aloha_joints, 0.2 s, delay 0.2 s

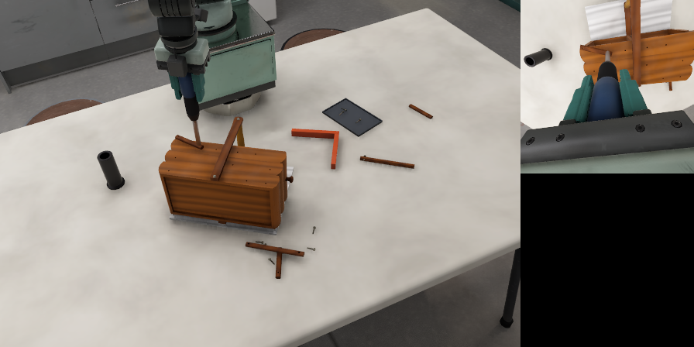R joints 12 19 -11 110 1 57 11, 376 -186 321, -11 0 -99, 55 83 -6, 35. Camera 1240 -337 920, -67 22 -70, 39 92 -8
[0.216, 0.330, -0.185, 1.916, 0.015, 1.001, 0.185, 0.37]

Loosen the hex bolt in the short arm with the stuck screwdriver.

[0.242, 0.317, -0.184, 1.944, 0.028, 0.964, 0.143, 0.00]
